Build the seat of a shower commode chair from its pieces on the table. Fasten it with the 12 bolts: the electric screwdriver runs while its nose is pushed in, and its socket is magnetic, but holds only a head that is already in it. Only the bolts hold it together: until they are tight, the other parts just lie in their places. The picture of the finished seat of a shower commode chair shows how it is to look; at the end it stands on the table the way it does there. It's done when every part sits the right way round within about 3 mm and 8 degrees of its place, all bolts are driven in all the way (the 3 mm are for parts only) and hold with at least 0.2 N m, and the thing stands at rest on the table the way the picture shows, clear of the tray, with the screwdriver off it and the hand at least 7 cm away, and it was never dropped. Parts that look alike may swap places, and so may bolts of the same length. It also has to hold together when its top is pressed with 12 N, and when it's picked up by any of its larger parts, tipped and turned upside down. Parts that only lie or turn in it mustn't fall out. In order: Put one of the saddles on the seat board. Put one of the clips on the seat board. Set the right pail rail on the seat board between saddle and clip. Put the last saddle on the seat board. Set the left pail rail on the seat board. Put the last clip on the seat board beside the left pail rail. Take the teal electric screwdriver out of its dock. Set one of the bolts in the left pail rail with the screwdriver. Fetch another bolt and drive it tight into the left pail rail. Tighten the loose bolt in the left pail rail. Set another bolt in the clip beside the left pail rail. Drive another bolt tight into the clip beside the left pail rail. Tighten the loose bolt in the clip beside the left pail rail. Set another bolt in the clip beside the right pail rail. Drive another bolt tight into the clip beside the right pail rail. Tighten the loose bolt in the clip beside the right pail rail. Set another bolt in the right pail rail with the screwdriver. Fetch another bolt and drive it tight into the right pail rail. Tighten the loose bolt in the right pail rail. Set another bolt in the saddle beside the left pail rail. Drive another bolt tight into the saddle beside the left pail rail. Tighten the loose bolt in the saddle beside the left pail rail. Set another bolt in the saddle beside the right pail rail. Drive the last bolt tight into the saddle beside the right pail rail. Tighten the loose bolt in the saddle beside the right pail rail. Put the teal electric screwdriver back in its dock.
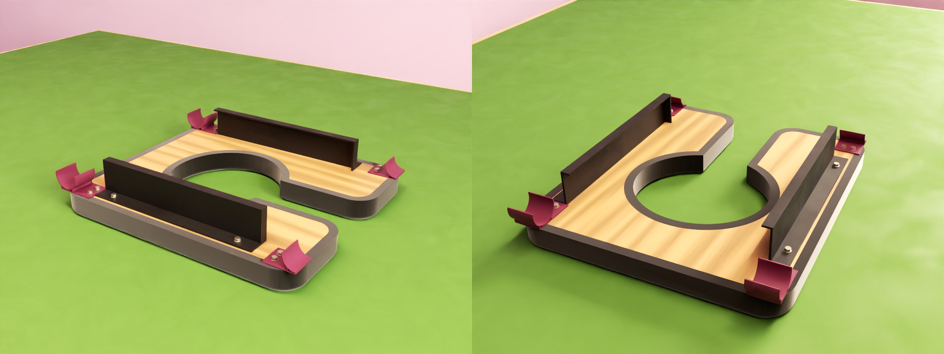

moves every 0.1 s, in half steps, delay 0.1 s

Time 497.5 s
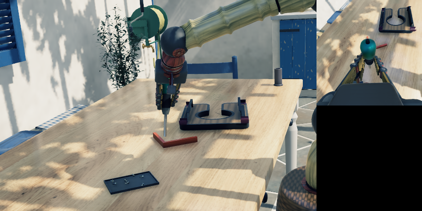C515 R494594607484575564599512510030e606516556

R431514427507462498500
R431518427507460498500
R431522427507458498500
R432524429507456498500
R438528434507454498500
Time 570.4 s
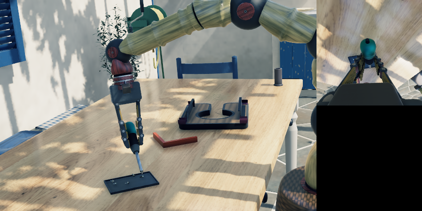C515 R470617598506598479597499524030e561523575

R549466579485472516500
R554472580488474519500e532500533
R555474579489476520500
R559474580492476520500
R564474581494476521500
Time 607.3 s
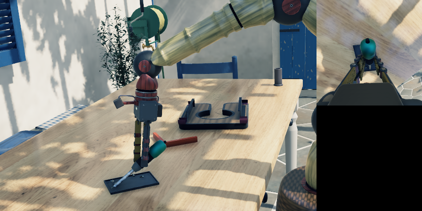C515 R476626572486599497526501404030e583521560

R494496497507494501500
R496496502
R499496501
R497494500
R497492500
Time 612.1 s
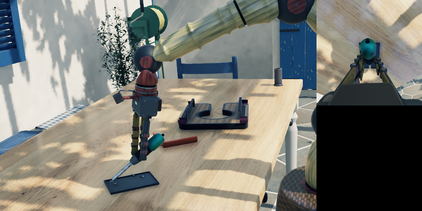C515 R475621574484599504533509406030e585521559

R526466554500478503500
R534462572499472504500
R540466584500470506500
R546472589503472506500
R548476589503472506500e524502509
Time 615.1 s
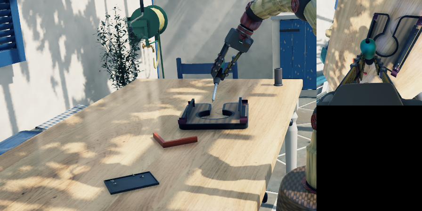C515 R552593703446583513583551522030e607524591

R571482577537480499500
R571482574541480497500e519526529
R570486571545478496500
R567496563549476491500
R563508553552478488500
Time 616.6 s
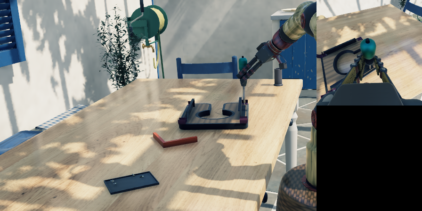C515 R581604732444567548566501575030e615537596

R501496499501500501500
hold
hold
R501494496
R501488496
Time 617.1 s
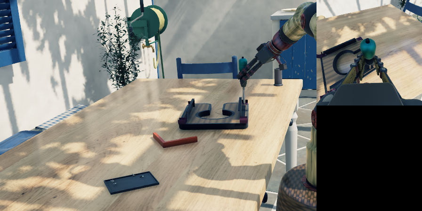C515 R581605732444567548566501575030e615537596

hold
hold
hold
hold
hold
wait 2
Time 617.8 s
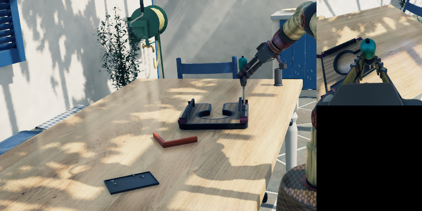C515 R581605732444567548566501575030e615537596

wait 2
R500496497
R499496499
R499498499
R501498499
R503498497e500494508
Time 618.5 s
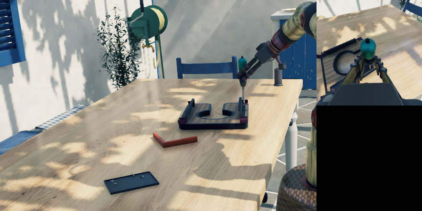C515 R581605732444567548566501575030e615537596

R503498497
R500498497e499488507
R500502494
R500496497
R503498497
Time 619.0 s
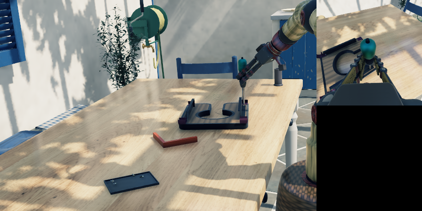C515 R580606732444567548566501575030e615535596

R504494498
hold
R503494500
hold
R499496499
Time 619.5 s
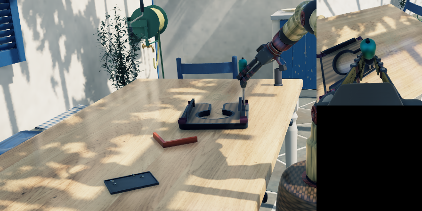C515 R581606732444567548566501575030e615535597

R498496496
R500496494
hold
R503496497
R503496497
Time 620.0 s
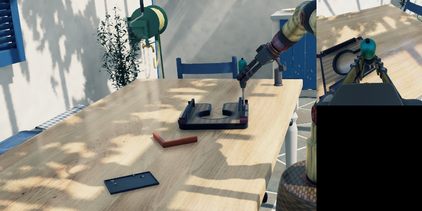C515 R581607732444567548566501575030e615535597

R503498497
hold
R500498497
hold
R500498497
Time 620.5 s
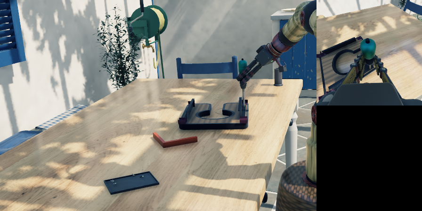C515 R581607732444567548566501575030e615535597

hold
R503498497
hold
R501498496
hold
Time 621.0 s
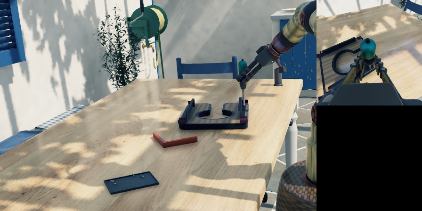C515 R581608732443567548566502575030e615536597

hold
R501494499
hold
hold
hold
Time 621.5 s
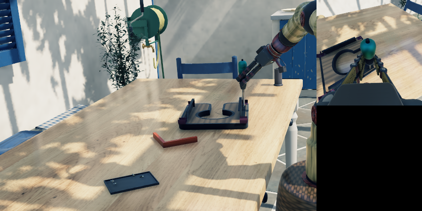C515 R580608732444567548566502575030e615536597

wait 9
R501496496
Re500494506
hold
R501498496e500488508
hold
R501500496
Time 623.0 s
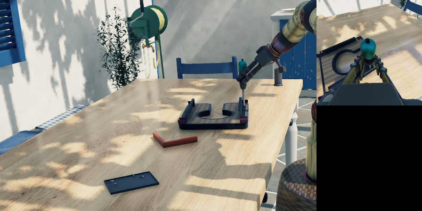C515 R581608732444567549566501575030e615533597

R500500497
R497500497
hold
R498500496
R501502493
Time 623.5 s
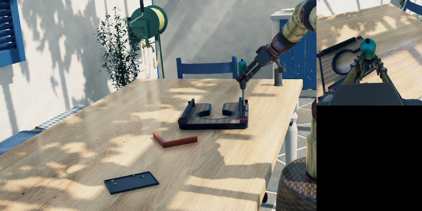C515 R580608732444567549566501575030e615533597

R503502494
hold
R501500499
R500500500
R500500500
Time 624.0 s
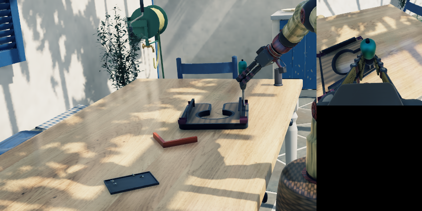C515 R580608732444567549566501575030e615534597

R499500499
hold
hold
R500500497
hold
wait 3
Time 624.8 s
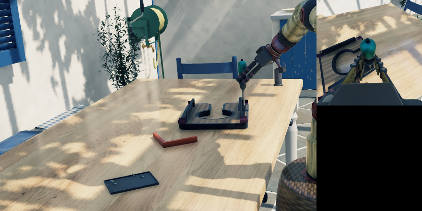C515 R580608732444567548566501575030e615533598

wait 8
R501500496
Re500494506
hold
R503502497e502490510
R504506496
R503506494
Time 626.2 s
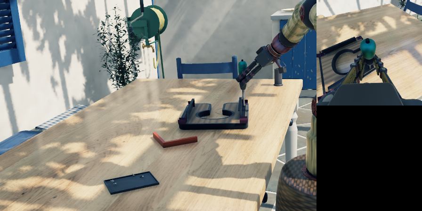C515 R580608732443567549566501575030e615532598

R501508496
hold
hold
hold
hold
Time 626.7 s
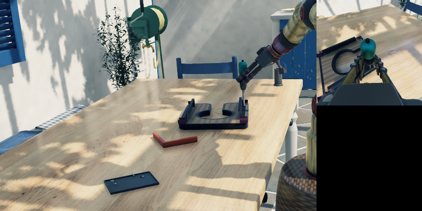C515 R581609732443566549566501575030e615532598

R501504496
hold
R501502496
R500500497
R500496497
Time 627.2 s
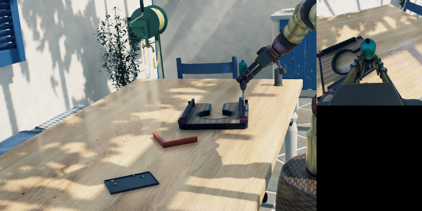C515 R581609732443566549566501575030e615532598

R500496497
R501498496
hold
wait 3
R501500496
R501502496e499494507
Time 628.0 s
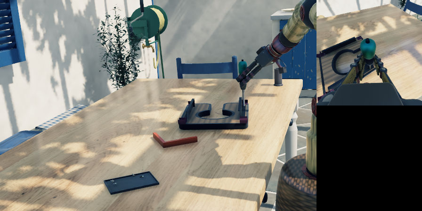C515 R581608732443567549566501575030e615531598

R501504496
R501504496e499488510
R501506496
R501504496
R500508497
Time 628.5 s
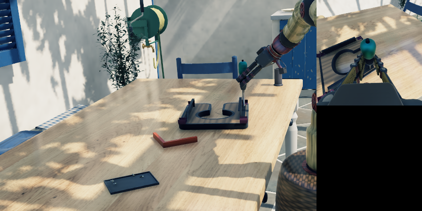C515 R581609732443566549566501575030e615529599

R500506497
R500508494
hold
R501508496
R501508496
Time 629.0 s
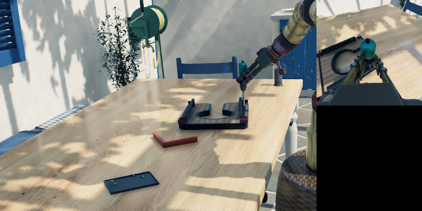C515 R581609732443566549566501575030e615530599

hold
hold
hold
hold
hold
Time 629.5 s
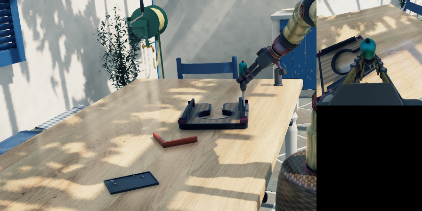C515 R581610732443566549566501575030e615530599

hold
hold
hold
hold
hold
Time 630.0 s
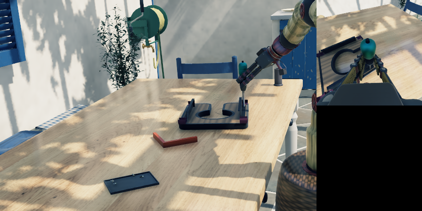C515 R581610732443566549566501575030e615530599

hold
hold
hold
hold
hold
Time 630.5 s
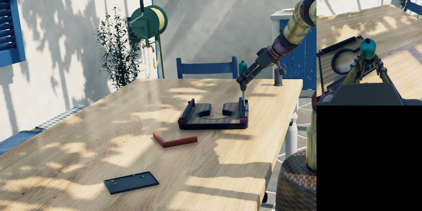C515 R581610732443566548565501576030e615530599

hold
hold
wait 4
R500504497
R500498497
R501494501496500499500e501486517
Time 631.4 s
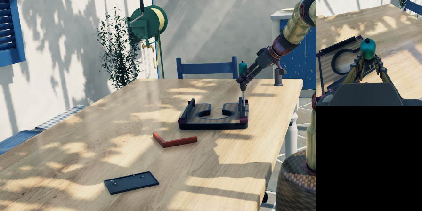C515 R581609732443567549566501575030e615530599

R504494507490500502500
R506496517482500502500
R505500524476500505500
R505502527473502505500
R505502527473502505500
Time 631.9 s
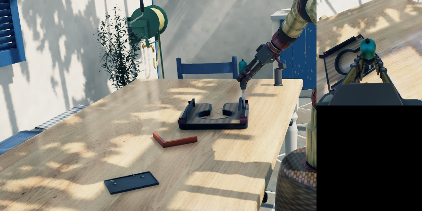C515 R581609737441572536565516574030e616528609

R507504528475502507500
R508504527475502507500
R506500522479502505500
R503494514487502502500
R500488506496502502500
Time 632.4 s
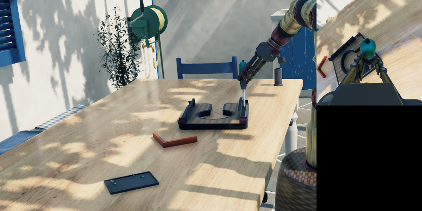C515 R583611744438576517564537567030e618533628

R500484500
R501484499
hold
hold
hold
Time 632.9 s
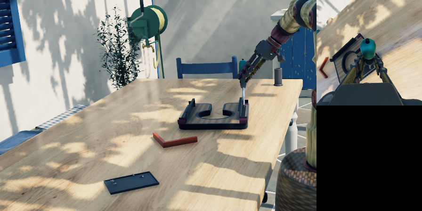C515 R583609744438576517564538566030e618534630

hold
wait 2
R503492497
R503486497
R501476496
R498460493501496499500
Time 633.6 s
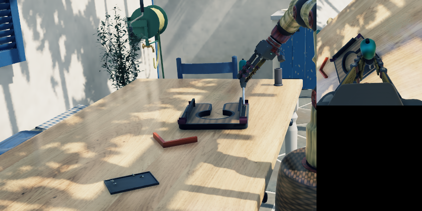C515 R583609745438576517564538566030e619533630

R497446486503490500500
R491436472506480500500
R486440457510470501500
R479446437514460502500
R477458422517452502500
